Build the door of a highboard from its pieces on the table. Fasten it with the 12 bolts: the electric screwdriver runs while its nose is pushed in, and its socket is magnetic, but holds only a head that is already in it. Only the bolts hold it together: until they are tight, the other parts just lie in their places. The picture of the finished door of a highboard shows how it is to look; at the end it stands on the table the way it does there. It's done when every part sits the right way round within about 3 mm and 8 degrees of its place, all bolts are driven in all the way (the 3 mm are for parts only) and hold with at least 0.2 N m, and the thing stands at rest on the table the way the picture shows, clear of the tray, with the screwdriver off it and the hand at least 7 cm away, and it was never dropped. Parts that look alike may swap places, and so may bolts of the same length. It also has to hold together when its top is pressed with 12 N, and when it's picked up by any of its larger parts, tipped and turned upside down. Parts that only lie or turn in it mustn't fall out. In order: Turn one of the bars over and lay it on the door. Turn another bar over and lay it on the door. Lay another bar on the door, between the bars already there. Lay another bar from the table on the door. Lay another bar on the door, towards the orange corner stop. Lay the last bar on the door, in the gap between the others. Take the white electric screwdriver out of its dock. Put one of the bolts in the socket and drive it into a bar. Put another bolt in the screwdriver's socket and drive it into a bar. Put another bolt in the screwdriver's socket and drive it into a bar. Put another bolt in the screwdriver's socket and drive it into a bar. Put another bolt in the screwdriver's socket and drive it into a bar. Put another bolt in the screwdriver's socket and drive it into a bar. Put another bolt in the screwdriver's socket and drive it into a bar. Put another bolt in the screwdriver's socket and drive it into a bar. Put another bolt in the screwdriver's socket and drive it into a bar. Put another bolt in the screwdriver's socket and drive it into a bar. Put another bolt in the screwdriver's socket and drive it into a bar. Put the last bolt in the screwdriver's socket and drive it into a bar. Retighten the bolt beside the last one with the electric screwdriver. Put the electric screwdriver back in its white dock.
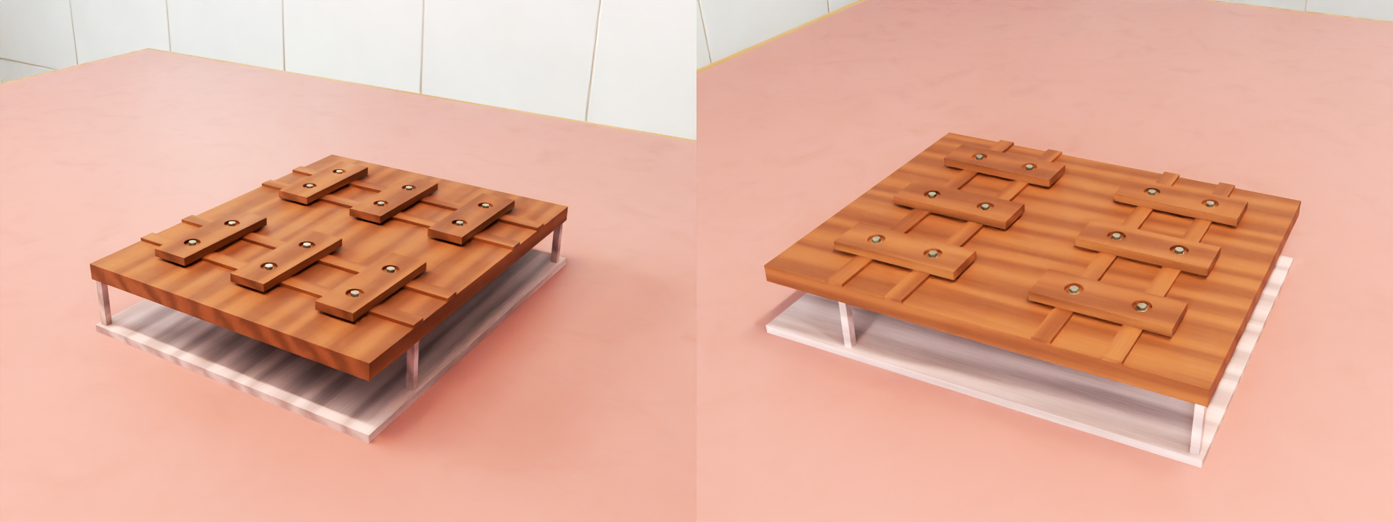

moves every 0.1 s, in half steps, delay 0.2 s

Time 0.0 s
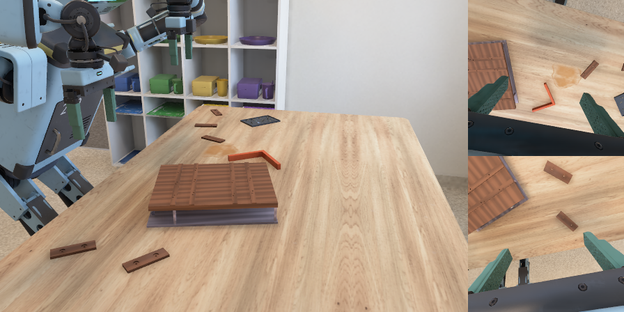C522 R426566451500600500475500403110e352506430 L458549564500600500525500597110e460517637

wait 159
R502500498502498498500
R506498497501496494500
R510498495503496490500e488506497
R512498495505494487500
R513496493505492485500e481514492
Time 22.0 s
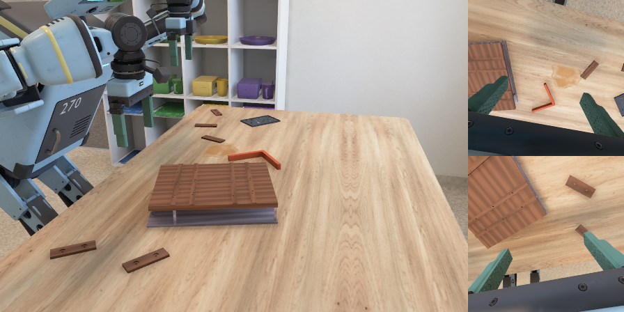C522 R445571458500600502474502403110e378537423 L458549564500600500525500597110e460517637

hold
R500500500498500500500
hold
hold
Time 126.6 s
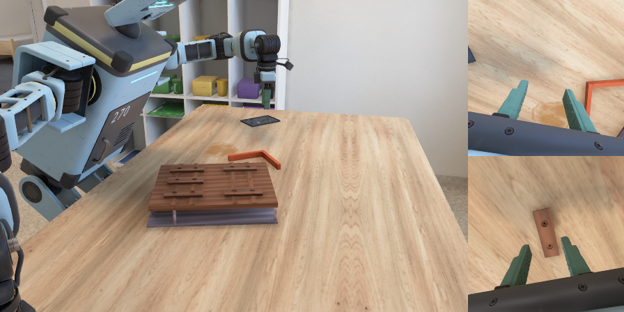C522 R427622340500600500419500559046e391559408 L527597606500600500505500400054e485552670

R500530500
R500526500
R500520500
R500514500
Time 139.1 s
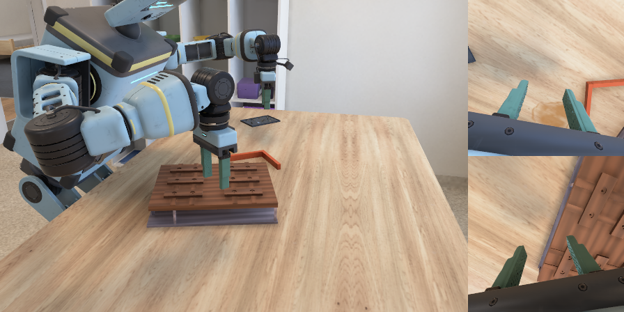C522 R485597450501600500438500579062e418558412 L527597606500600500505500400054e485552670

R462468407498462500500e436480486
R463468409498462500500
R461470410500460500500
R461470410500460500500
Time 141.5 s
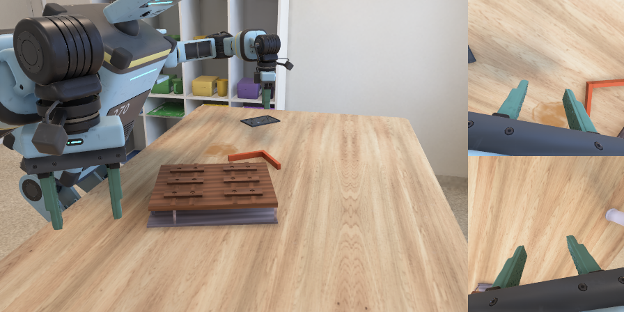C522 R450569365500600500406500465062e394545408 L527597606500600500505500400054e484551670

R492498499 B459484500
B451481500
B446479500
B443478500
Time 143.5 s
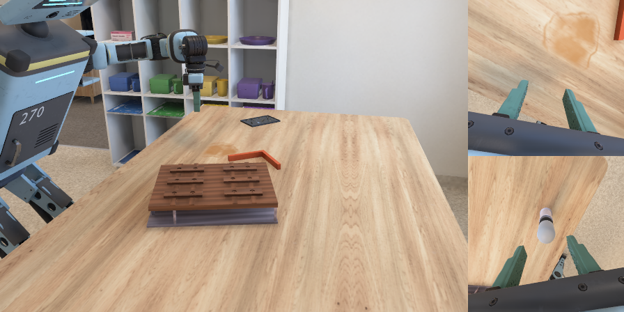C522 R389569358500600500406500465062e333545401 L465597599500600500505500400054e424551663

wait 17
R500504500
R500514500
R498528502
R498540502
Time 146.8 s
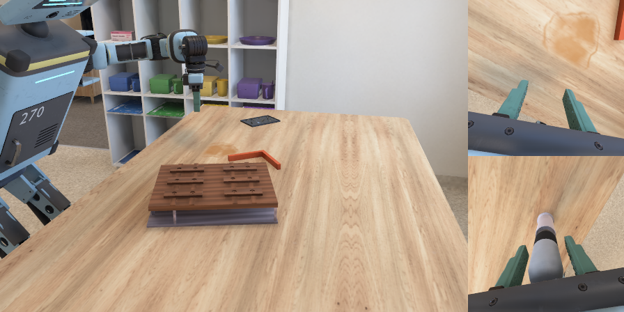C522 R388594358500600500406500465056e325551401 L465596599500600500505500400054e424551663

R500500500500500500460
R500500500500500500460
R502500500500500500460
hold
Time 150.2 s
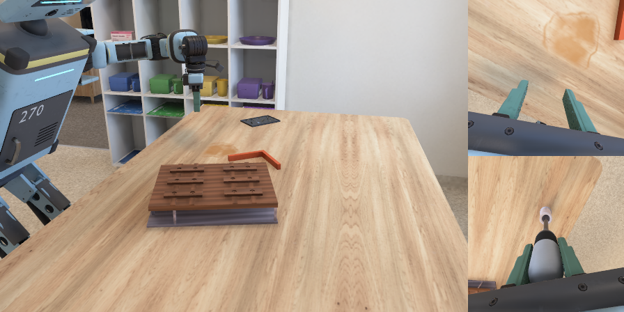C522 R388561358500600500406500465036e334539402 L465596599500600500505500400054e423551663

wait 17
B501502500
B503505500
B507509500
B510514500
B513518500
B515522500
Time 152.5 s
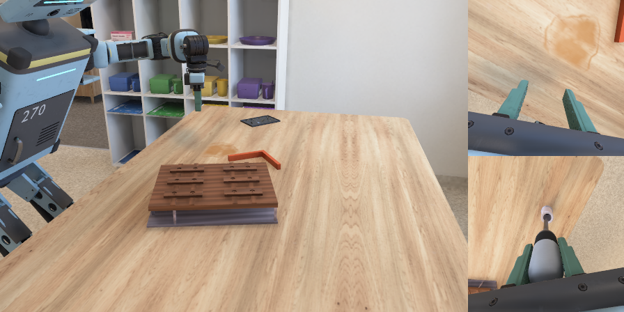C522 R391561360500600500406500465036e337539405 L468596601500600500505500400054e427551666

B517526500
B519529500
B521531500
B523533500
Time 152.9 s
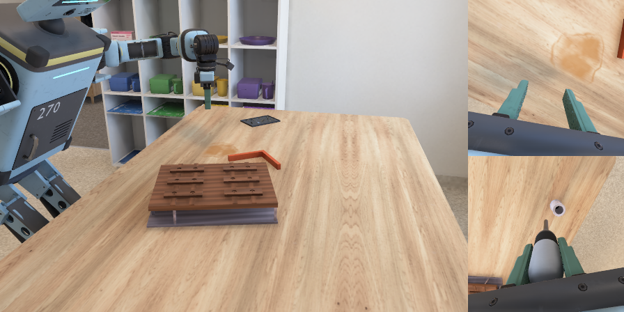C522 R400561368500600500406500465036e347539414 L477596609500600500505500400054e437551675

B524535500
B525536500
B525537500
B525537500
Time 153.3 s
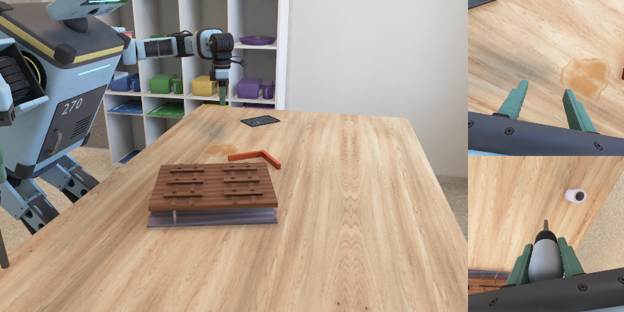C522 R414561380500600500406500465036e361539426 L491596621500600500505500400054e451551687

B525537499
B525535499
B523534500
B521532500
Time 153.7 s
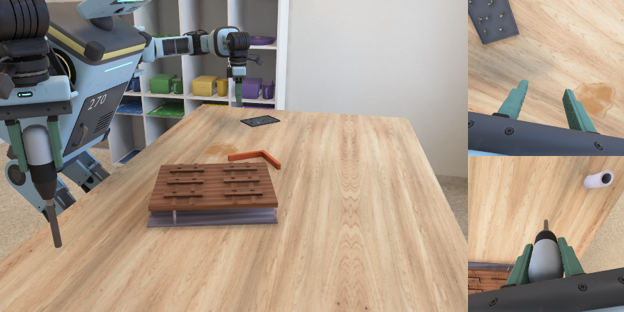C522 R429561393500600500406500466036e376539439 L506596634500600500504500400054e466551700

B520529500
B518526500
B516523500
B513519500
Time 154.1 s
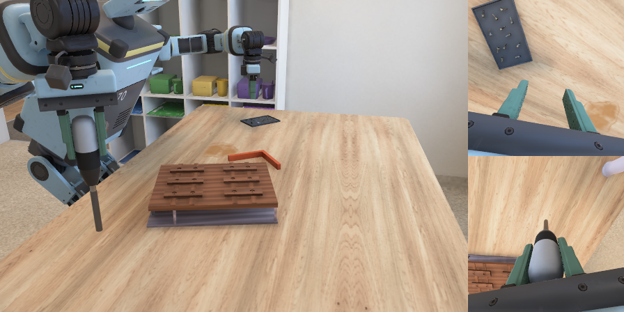C522 R441561404500600500406500466036e388539449 L519597645500600500504500400054e478551710

B510515500
B507510500
B504506500
hold
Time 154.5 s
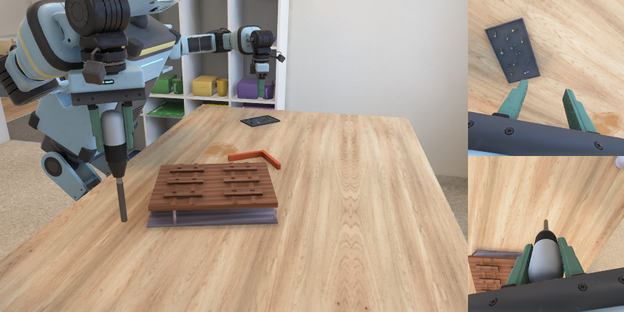C522 R449561410500600500406500466036e395539455 L526597651500600500504500400054e485551716

hold
hold
hold
hold
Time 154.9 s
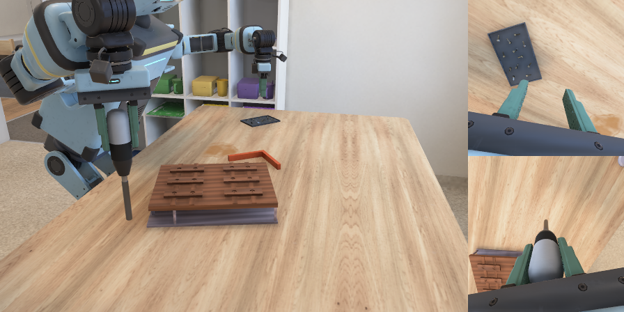C522 R449561411500600500406500466036e395539455 L527596652500600500504500400054e485551716

hold
hold
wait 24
L500500502500502500540
L501504506500510500540
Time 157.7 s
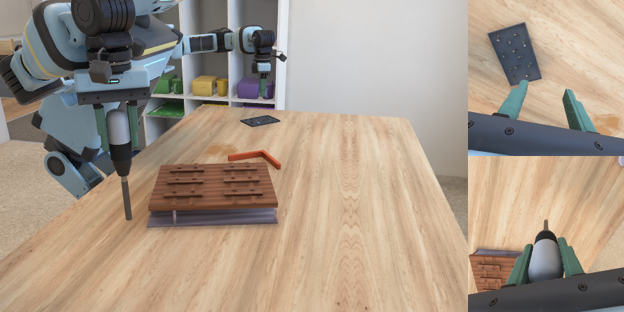C522 R449561411500600500406500466036e395539455 L527596652500600500504500400054e485551716

L503510512500520500540
L506516518500532500535
L506520523500544500500
L507526529500556500500
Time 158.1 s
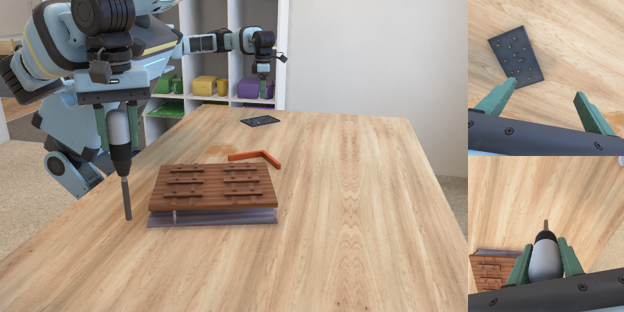C522 R449561411500600500406500466036e395539455 L528598654500600500489500401104e484552717

L507530533500564500500
L508532535500566500500
L509532533500566500500
L507530529500562500500
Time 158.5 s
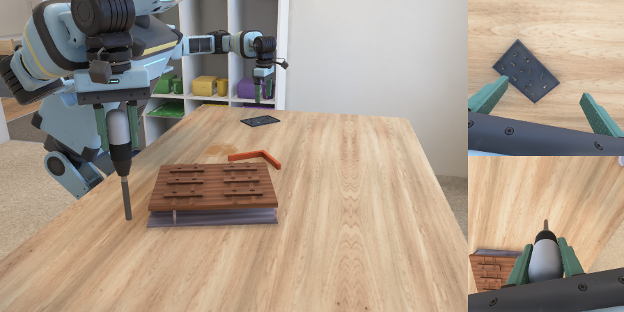C522 R449561411500600500406500466036e395539455 L529605661500600500446500416110e480554721

L506528523500554500500
L504522518500540500500
L503516510500524500500e496496504
L500508504500512500500
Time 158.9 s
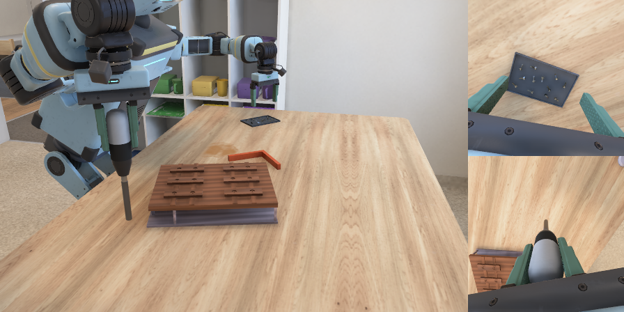C522 R449561411500600500406500466036e395539455 L530611667499600501417500444110e478556723

hold
hold
hold
hold
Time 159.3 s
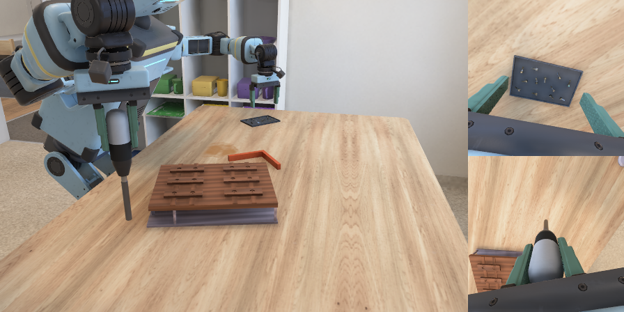C522 R449561411500600500406500466036e395539455 L531612667499600501414500449110e478555723

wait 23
L500500500500502500460
L498502502500510500460
L496506502500522500460
L496508502500540500460
L494510503500556500460
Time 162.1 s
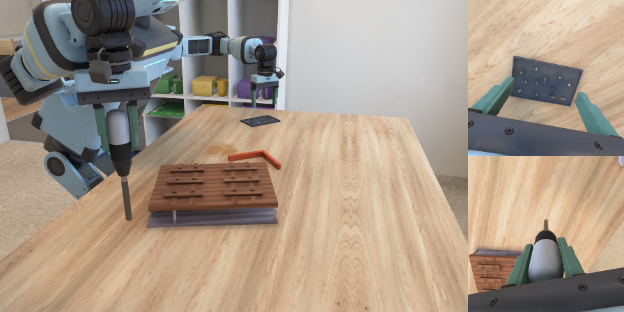C522 R449561411500600500406500466036e395539455 L530612667499600501410500456080e477555723

L492510505500566500460
L492512505500572500460
L492512505500572500471
L490512505500572500500
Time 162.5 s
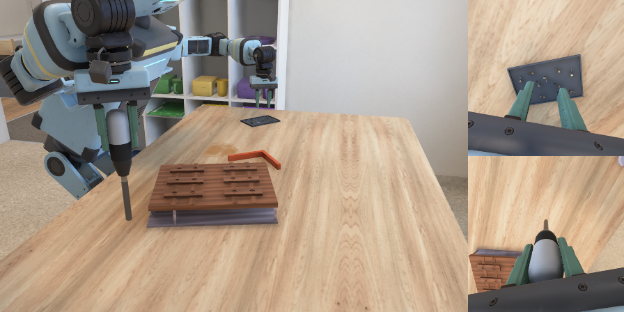C522 R449561411500600500406500466036e395539455 L529615668500600501400500503023e476556724

L490512505500574500500e492496505
L492512505500574500500
L492512505500572500500
L490514505500572502500
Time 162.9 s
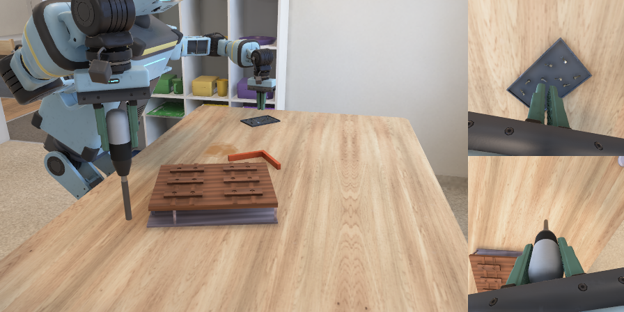C522 R450561411500600500406500466036e395538455 L527617669500600501417500556006e475556725

L492512503500574500500
L492512503500574500500
L492512505500572500500
L492512505500572500500
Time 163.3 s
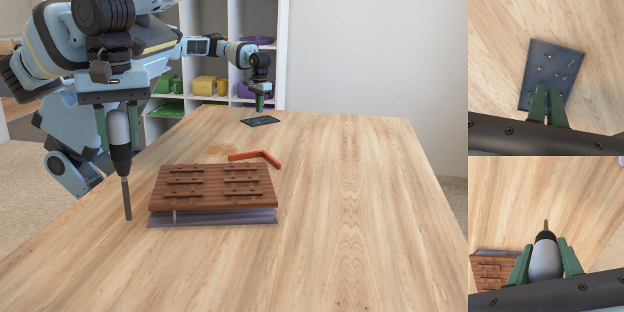C522 R449561411500600500406500466036e395538455 L525620670500600501460499591006e473557726

L492510505500568500500
L492510503500558500500e496494504
L494508503500540500500
L498504502500526500500
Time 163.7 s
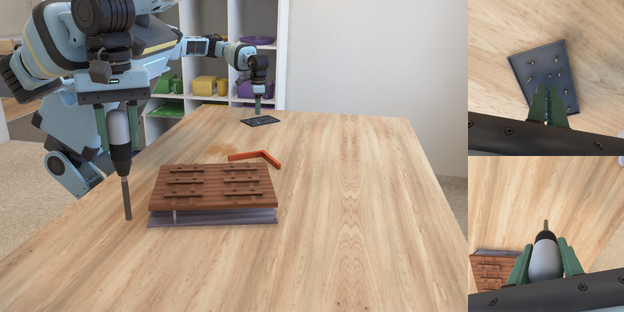C522 R449561411500600500406500466036e395538455 L523623671500600500509500600006e472557727

hold
hold
L498500500500500500500
hold
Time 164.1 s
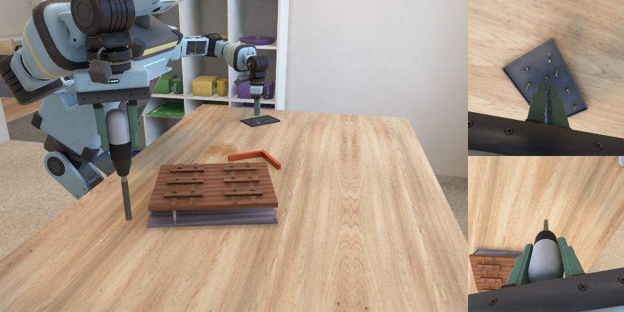C522 R449561411500600500406500466036e395539455 L523623671500600500520500598006e472557727

hold
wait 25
L502508500
L504518500
L504524500
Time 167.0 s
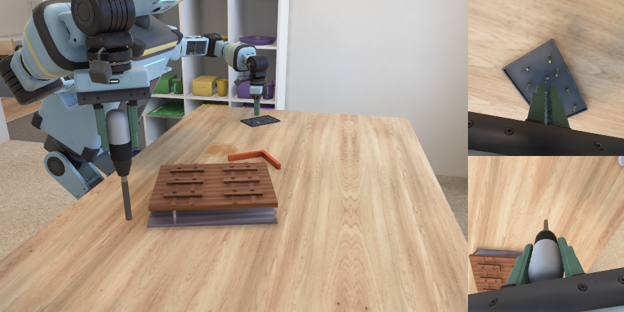C522 R449561411500600500406500466036e395539455 L523624671500600500520500598006e472557727

L502526500500502500500
L502520500
L500512500
hold
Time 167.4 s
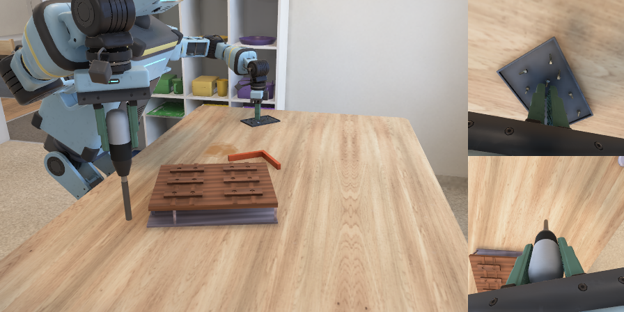C522 R449561411500600500406500466036e395539455 L524629671500600500521500598006e473558726

L500502500
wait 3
L498502502
hold
L500502500
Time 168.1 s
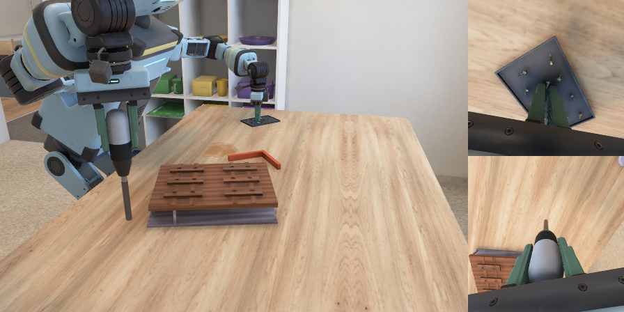C522 R449561411500600500406500466036e395539455 L524630670500600500521500598006e473559726

L500502500
L500504500
hold
L500502500
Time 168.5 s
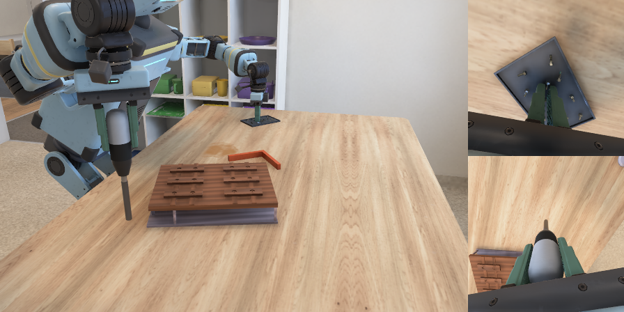C522 R449561411500600500406500466036e395539455 L524630671500600500521500598006e473559726

L500504502
hold
L500500500
hold
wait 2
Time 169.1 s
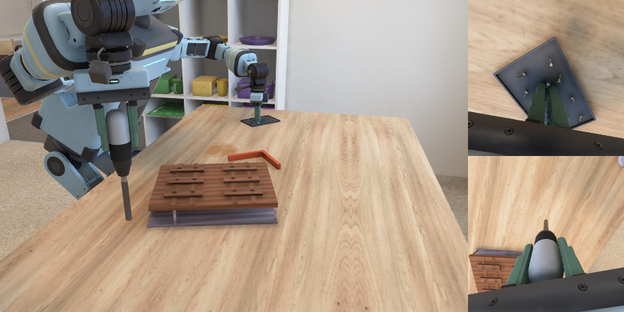C522 R449561411500600500406500466036e395539455 L524631671500600500521500598006e473559726

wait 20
L498500500
hold
hold
L500502502500500500494
hold
hold
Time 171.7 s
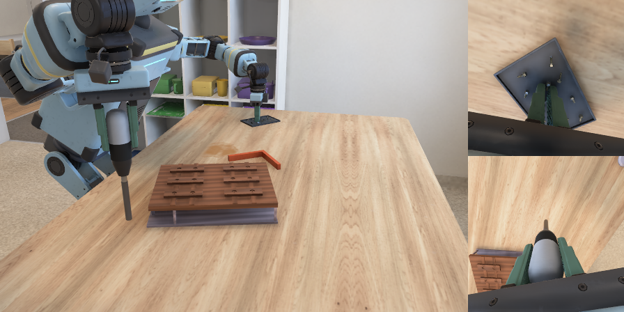C522 R449561411500600500406500466036e395539455 L523631670500600500521500598005e473559726

hold
hold
hold
hold
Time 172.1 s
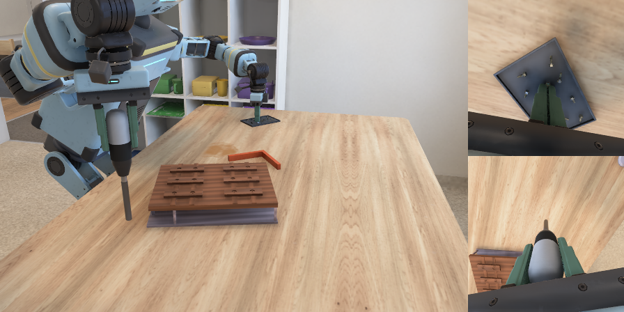C522 R449561411500600500406500466036e395539455 L523631671500600500521500598001e473559726

hold
hold
hold
hold
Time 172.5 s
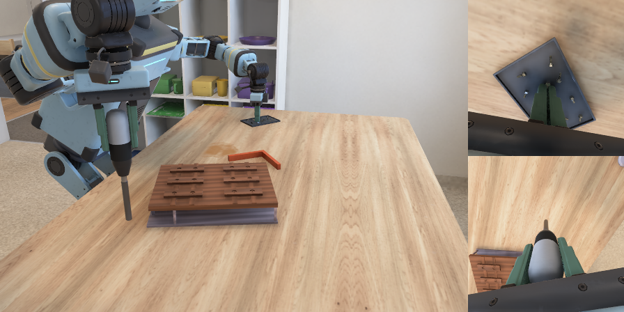C522 R449561411500600500406500466036e395539455 L523631671500600500521500598002e473559726

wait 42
L498500500500500500509
hold
hold
hold
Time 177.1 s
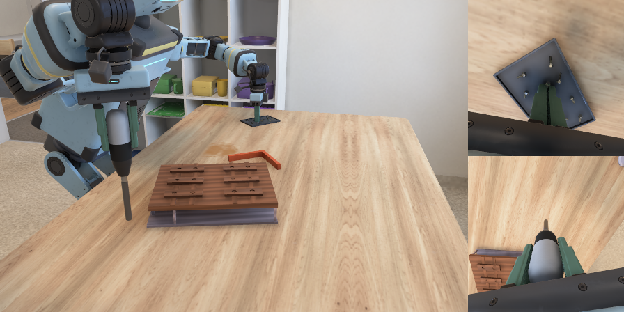C522 R449561411500600500406500466036e395539455 L523631671500600500521500598002e473559727

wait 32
R500498502
R505496512 L500490500
R509496527500498500500e488494501 L500478500
R517494551500494500500 L499462494494494503500
R527492572500492500500e484496500 L496452482487486507500
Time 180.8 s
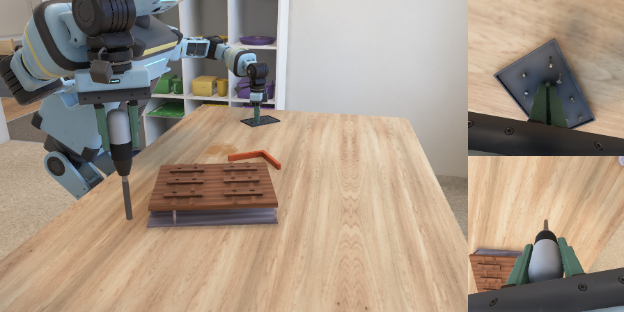C522 R450561413500600500406500465036e394538455 L523629671500600500521500598003e472558727

R535490587500490500500 L494446458475474513500
R540490594502490500500 L491446435466464520500
R538492599502490500500 L487454417460458526500
R538488601500488500500e512488503 L486458403459456528500
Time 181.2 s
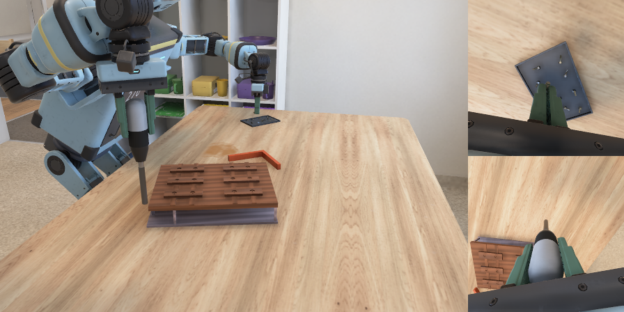C522 R456559429500600499409500459036e392538455 L522618664494599486506514599003e473555727

R538488601500488500500 L485470397461458532500
R540488600502490500500 L485474395461460536500
R542490600502490500500e533478507 L485476393464462538500
R540490600502490500500 L483476393466464542500e526520475
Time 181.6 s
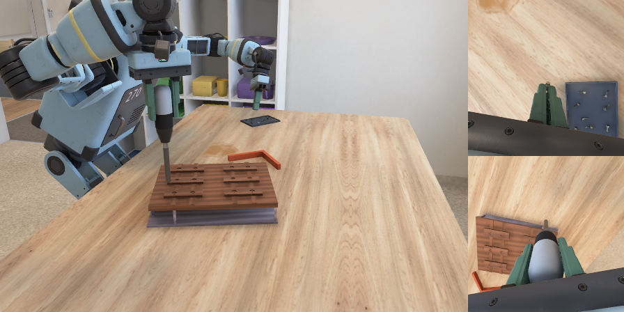C522 R465558451500600499412500452036e396535455 L519610642483587454469539587003e477558723

R538488601500490500500 L481476393466468544500
R538490601500488500500 L485476395466470546500
R538492601500488500500 L485478395467472550500
R540490598502490500500e554470521 L485476397469476551500e526538461
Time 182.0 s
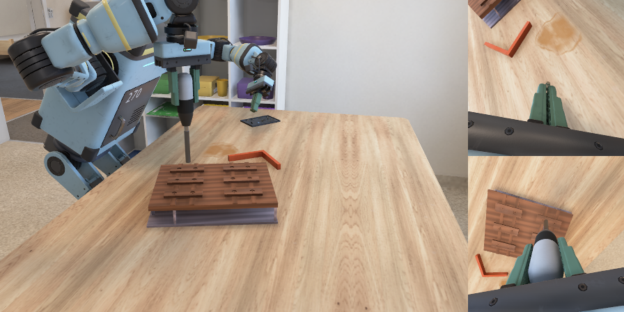C522 R473556473500600499416499445036e405530458 L516604619473565429435543563003e483564717

R540490600502490500500 L485474397469480553500
R538490599500490500500 L486476399471482553500
R538492599500490500500e562468534 L486478407473486549500
R538492601502488500500 L488480421476492545500
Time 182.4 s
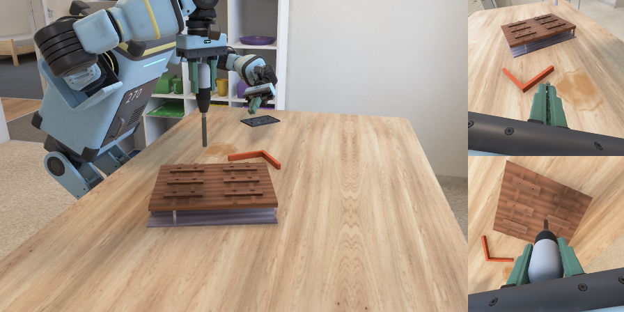C522 R482554495499600500421499439036e419524463 L513599596467534412412523541003e489574707

R538492601502488498500 L490486445483496534500
R540494598500490498500e565474550 L494490464488496519500
R540490598500490500500 L498496484495498509500
R538490597500490500500 L500498496498500502500
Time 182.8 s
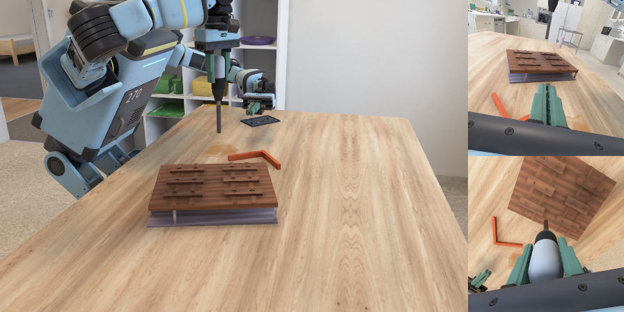C522 R490553517500600500426500432036e433517473 L511595580466510406406501534003e491583698

R538492597500490500500e559478564
R538492597500490500500
R538490597500490498500
R538490597502490498500
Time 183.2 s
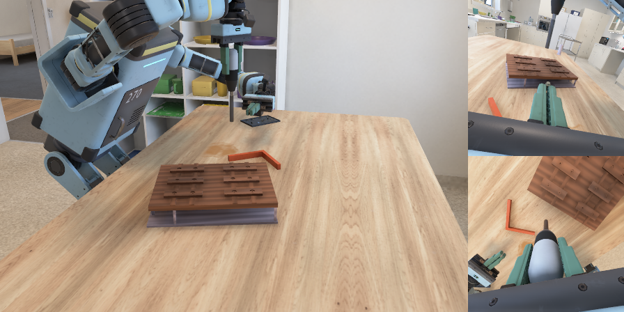C522 R499552539499600500432499427036e447513488 L511594579466507406406500534003e491583697

R538490597502488500500e547486584
R538490597500488500500
R535490591500490498500
R530490581500492498500
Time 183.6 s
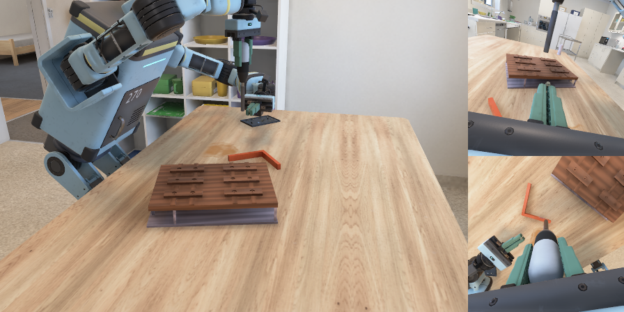C522 R507550560499600500438499421036e458510507 L511594579466507406406500534003e491583697

R522492560500494500500
R514496537500496500500
R506498516
R500498504
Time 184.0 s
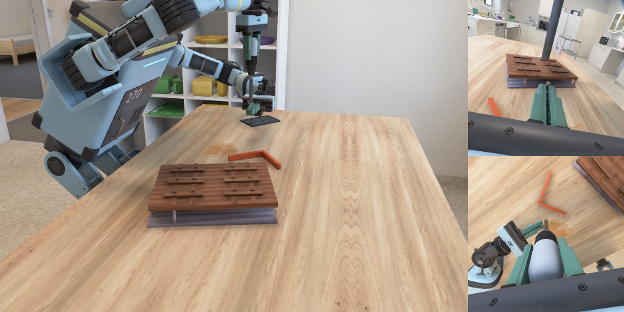C522 R513549576499600500443499418036e463511521 L511594579466507406406500534003e491583697

hold
hold
hold
hold
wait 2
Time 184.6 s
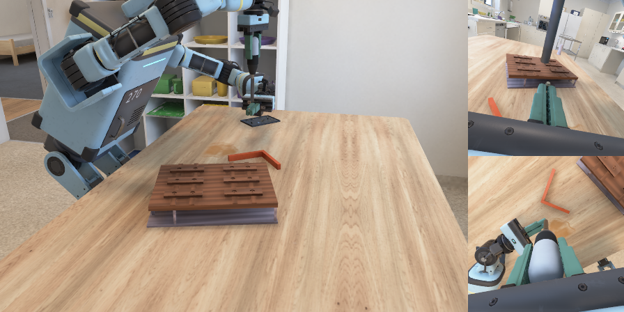C522 R513549577500600500443500418036e463511522 L511594579466507406406500534003e491583697

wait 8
R498502502
R495512507
R491518509
R491518511
R493516509
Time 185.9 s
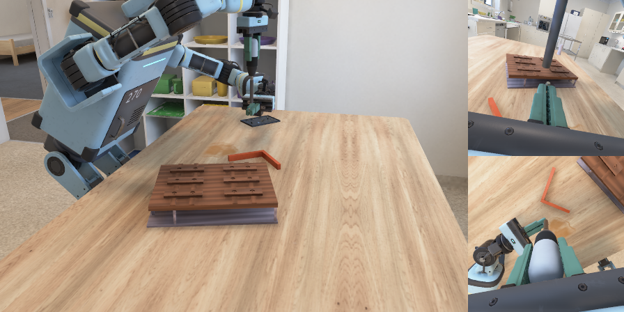C522 R512551579500600500443499418036e464512521 L511594579466507406406500534003e491583697

R494514505
R498512500
R500512500
R500512500e500500496
